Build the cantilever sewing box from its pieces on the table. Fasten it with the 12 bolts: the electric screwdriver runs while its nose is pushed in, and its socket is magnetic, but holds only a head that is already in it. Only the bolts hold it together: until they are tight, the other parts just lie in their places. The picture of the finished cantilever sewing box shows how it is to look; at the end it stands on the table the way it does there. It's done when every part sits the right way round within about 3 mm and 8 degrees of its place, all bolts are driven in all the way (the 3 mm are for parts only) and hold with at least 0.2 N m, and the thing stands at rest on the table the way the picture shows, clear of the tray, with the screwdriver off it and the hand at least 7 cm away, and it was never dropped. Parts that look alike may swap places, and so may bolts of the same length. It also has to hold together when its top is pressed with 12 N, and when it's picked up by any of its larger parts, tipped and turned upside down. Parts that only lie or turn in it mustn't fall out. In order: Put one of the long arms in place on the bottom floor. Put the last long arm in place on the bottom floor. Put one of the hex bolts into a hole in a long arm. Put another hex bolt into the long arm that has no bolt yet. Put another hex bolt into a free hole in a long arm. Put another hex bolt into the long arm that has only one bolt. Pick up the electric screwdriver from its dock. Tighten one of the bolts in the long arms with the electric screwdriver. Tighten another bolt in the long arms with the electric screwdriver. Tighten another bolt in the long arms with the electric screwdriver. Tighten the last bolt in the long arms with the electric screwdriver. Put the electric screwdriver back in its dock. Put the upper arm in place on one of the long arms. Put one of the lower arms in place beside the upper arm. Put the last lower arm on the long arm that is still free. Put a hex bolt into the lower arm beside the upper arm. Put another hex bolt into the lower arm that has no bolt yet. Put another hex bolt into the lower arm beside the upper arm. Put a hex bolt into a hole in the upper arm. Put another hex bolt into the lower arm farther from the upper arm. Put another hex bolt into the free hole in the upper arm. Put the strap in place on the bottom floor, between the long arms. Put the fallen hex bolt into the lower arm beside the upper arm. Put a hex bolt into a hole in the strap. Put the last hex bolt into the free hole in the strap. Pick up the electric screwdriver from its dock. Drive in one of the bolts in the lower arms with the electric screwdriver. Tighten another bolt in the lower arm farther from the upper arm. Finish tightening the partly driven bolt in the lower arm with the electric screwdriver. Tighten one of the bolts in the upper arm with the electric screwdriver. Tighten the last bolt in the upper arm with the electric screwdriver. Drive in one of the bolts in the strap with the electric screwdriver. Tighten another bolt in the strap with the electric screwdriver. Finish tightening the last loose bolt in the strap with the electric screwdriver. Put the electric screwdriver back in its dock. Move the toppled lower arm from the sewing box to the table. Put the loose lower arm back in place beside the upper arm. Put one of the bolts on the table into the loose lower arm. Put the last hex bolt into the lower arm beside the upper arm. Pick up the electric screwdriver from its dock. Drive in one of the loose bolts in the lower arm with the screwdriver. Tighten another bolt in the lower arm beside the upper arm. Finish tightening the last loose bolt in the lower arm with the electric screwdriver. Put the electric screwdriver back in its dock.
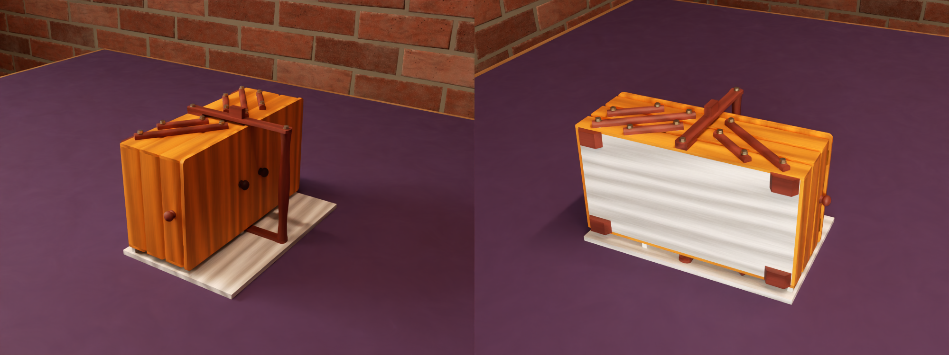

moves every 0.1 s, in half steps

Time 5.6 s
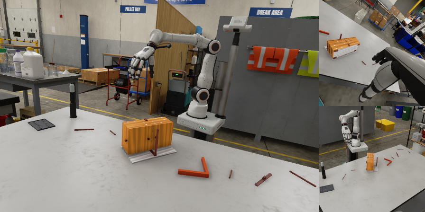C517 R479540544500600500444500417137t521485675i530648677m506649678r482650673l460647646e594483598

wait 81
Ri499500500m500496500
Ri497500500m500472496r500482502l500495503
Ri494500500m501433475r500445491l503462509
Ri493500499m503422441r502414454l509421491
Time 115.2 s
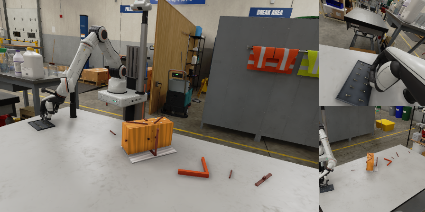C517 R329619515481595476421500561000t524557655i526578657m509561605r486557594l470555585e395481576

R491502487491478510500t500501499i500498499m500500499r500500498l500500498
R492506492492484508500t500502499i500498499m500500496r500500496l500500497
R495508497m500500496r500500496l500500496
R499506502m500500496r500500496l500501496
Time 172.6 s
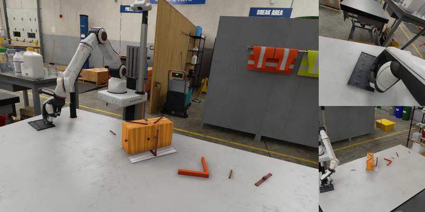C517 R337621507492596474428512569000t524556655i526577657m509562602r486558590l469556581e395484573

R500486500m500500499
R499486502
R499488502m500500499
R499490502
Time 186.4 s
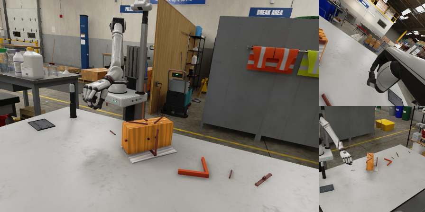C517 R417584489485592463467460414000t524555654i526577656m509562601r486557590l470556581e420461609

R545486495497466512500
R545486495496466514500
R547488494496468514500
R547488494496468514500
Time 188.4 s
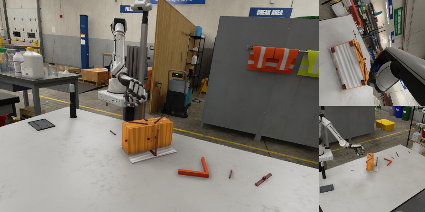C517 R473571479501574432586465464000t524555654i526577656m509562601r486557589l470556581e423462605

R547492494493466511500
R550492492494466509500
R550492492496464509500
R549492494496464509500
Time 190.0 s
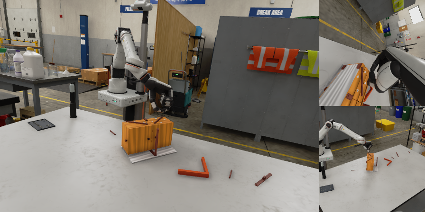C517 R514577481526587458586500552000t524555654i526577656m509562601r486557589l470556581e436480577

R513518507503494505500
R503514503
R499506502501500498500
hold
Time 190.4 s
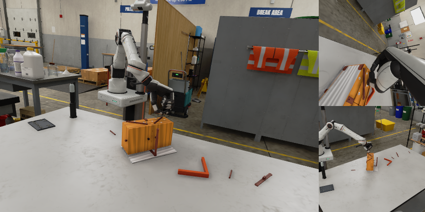C517 R515580481525588459585500553000t524555654i526577656m509562601r486557589l470556581e438482575

hold
hold
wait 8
R496500509
R492504516
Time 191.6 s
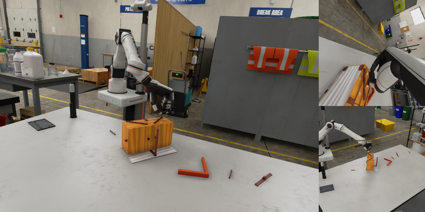C517 R514580482526588459585500553000t524555654i526577656m509562601r486557589l470556581e438482575

R492506516
R493506511
R496504507
R499502504
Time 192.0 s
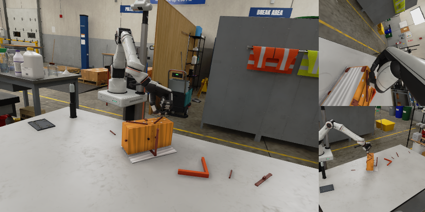C517 R513582484526588459585500553000t524555654i526577656m509562601r486557589l470556581e437481577

hold
hold
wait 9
R499500502
hold
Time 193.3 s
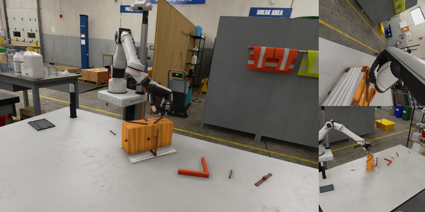C517 R513582484526588459585500553000t524555654i526577656m509562601r486557589l470556581e437481577

R499502502
hold
R499500502
R501500502
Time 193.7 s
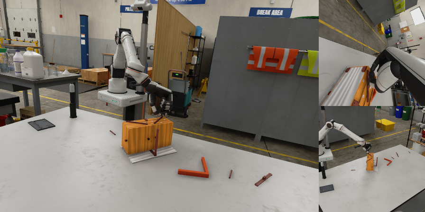C517 R513583484526588459585500553000t524555654i526577656m509562601r486557589l470556581e437481576

hold
R499498502498500499500
R498496501494500498500
R497498503491500496500
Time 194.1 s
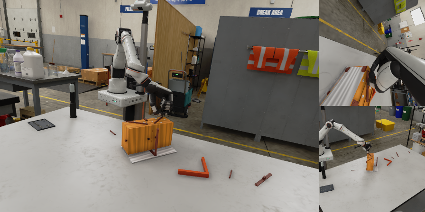C517 R514583484526586457585500553000t524555654i526577656m509562601r486557589l470556581e437481577

R497498505489500493500
R495498505487500493500
R497498503487500493500
R499500504489500493500
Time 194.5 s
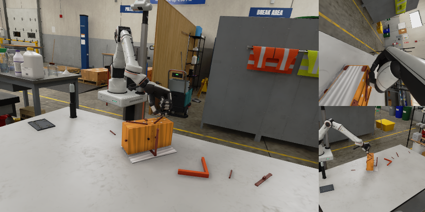C517 R513583484530581450585500553000t524555654i526577656m509562601r486557589l470556581e436478580

R498500506489500493500
R497498505487500493500
R497498505487500493500
R497498503489500493500
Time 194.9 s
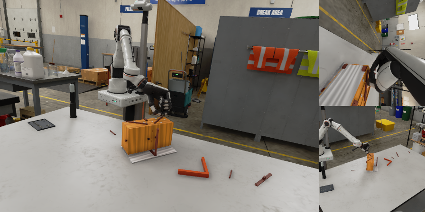C517 R513582485535575443585500552000t524555654i526577656m509562601r486557589l470556581e435476582

R499498504489500493500
R498498506489500493500
R497500505489500493500
R497500505489500493500
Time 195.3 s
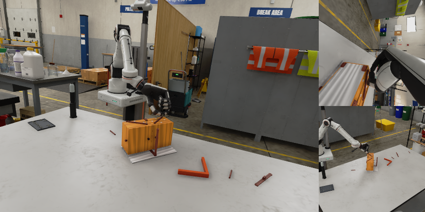C517 R513582485539567437585500552000t524555654i526577656m509562601r486557589l470556581e434475583

R497500503489500493500
R497500503489500493500
R497500505487500493500
R497500505487500493500
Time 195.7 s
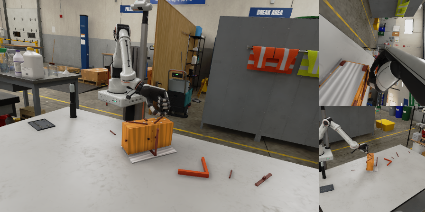C517 R513582485542559431585500552000t524555654i526577656m509562601r486557589l470556581e433474584

R497500503487500493500
R497500503487500493500
R497500503491500496500
hold
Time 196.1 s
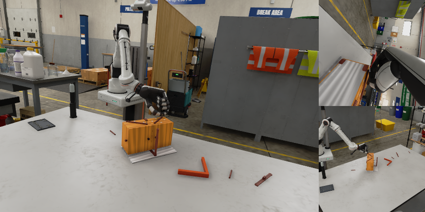C517 R513582485544553427585500552000t524555654i526577656m509562601r486557589l470556581e433474584

hold
hold
hold
hold
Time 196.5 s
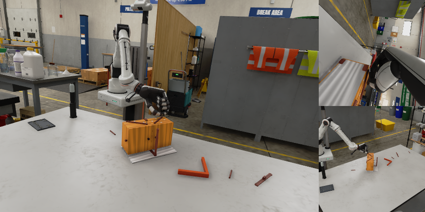C517 R513582485544553427585501552000t524555654i526577656m509562601r486557589l470556581e433474584

R499498504497500497500
R499500504491498494500
R498502506489498493500
R497502505491500494500
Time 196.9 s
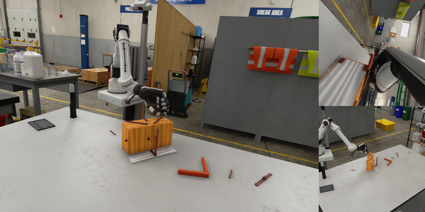C517 R513582486547547425585500553000t524555654i526577656m509562601r486557589l470556581e433474583

R499502504493500496500
R499502502495500497500
R499502502497500497500
hold
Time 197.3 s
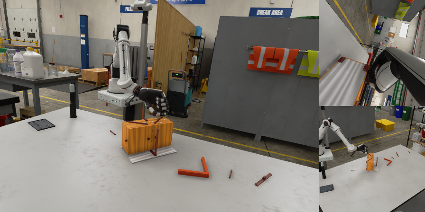C517 R513583486547543423585500552000t524555654i526577656m509562601r486557589l470556581e433475582

hold
hold
hold
hold
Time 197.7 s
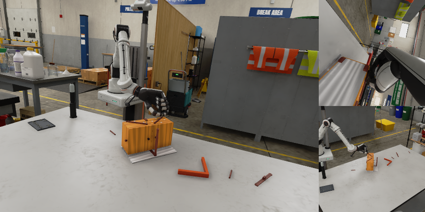C517 R513583486547543423585500553000t524556654i527577656m509562600r486557589l470556581e433475582

hold
Rt500499500i499501500m500500502r500500501l501500501
Rt500498501i499503501m499500503r500500503l500500503
Rt500497501i499504501
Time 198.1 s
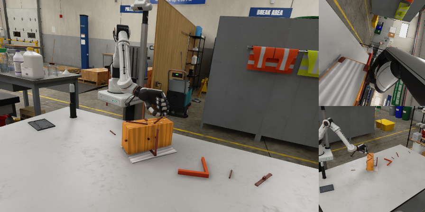C517 R513583486547543423585500553000t524555655i526578656m509562603r486557592l470556583e433475582

Rt500498500m500500503r500500503
Rl501500501
R499496504m500500502
R497496505
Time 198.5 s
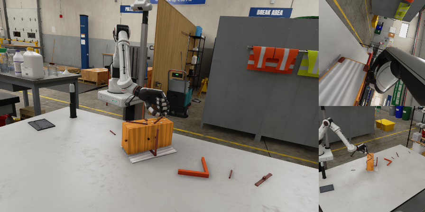C517 R513583486547543423585500553000t524553654i526581657m509562605r486557594l470556584e433475582

R496494507
R496494507
R496494507
R494494507
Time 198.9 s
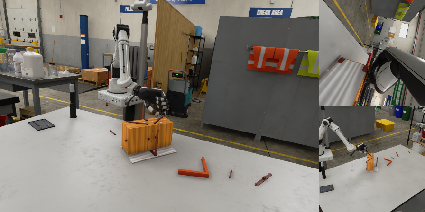C517 R512582487547543423585500553000t524553654i526581657m509562606r486557594l470556584e432474584

R496492507503500503500
R499490502514500510500
R503488497525500515500
R502486494528500518500
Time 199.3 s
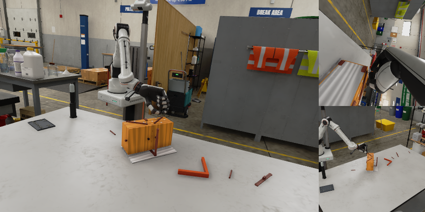C517 R512581487544556430585500553000t524553654i526581657m509562606r486557594l470556584e432473586

R502486494528500518500
R504486493528500518500
R504488493528500518500
R502488494528502518500
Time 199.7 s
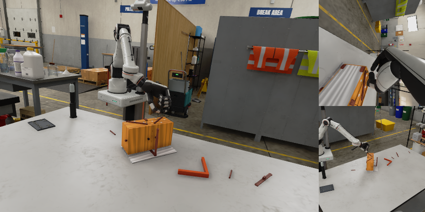C517 R512579486535575444585500553000t524553654i526581657m509562606r486557594l470556584e433474585

R501488496528502518500
R503488495527500515500
R503492495527500515500
R503492495528500518500
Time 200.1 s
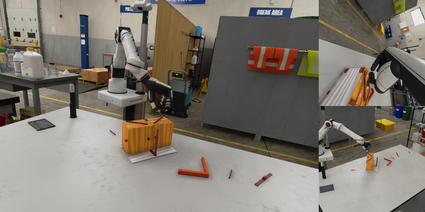C517 R513578486524589461585500553000t524553654i526581657m509562606r486557594l470556584e436478579

R503490495528502518500
R504492493527502515500
R503494495523500514500
R502496499513500507500
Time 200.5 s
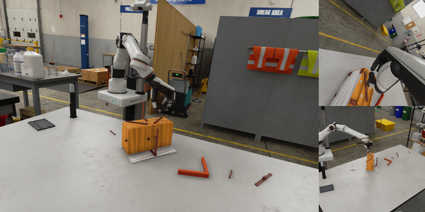C517 R513577485513597478585500553000t524553654i526581657m509562606r486557594l470556584e441488570

R499498502
hold
hold
hold
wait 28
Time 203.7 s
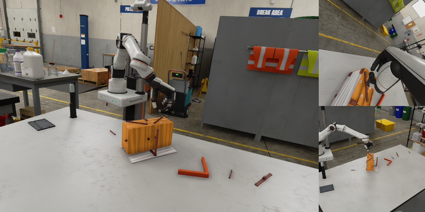C517 R513577485514597478585500553000t524553654i526581657m509562606r486557594l470556584e441489570

R486494496502504501500
R471490491502510499500
R455490484505516497500
R443494481507520498500
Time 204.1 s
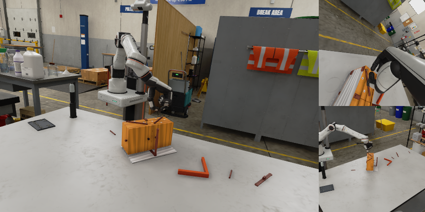C517 R507576483513597480589498546000t524553654i526581657m509562606r486557594l470556584e438487570

R431496478507524496500
R419498477508528494500
R411498475508532492500
R413500477509534490500
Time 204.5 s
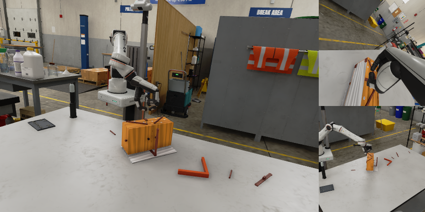C517 R490576477514598483596491527000t524553654i526581657m509562606r486557594l470556584e430484570

R417500478507534489500
R420502483507534489500
R427500487507534487500
R429502488505534487500
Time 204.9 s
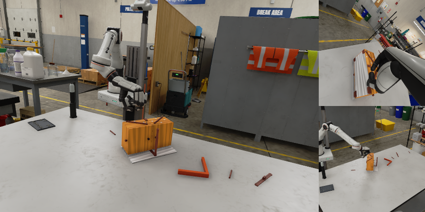C517 R475576473518597485598482503000t524553654i526581657m509562606r486557594l470556584e421481573

R431502488505534487500
R434500491504534486500
R438500492503534488500
R442500493501532488500
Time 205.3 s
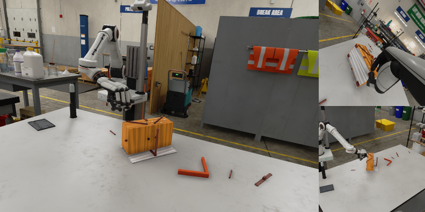C517 R459577470525595483592471473000t524553654i526581657m509562606r486557594l470556584e414478576

R442502493502534486500
R442500493502534486500
R444502494501534488500
R446504494501534490500
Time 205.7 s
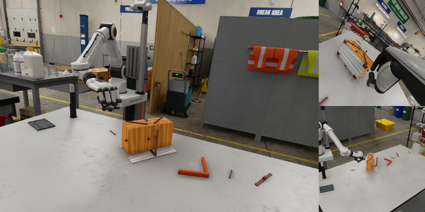C517 R446577467531592477578462451000t524553654i526581657m509562606r486557594l470556584e409475580

R447504497499534489500
R447506499499536489500
R445506498501536490500
R447508499500536492500
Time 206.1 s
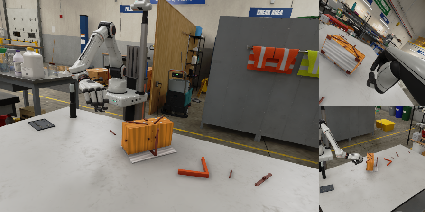C517 R436579466532590470561456434000t524553654i526581657m509562606r486557594l470556584e406473584

R446510501500536492500
R447510505500536492500
R445512506502536494500
R444514508502536494500
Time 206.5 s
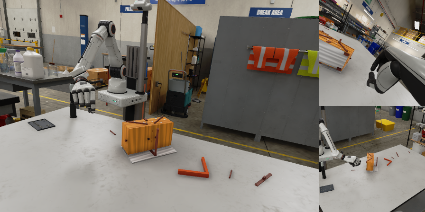C517 R422582465528588461534453418000t524553654i526581657m509562606r486557594l470556584e405471588

R443514512502536494500
R443516514503536495500
R443518514503536497500
R442520516503536497500
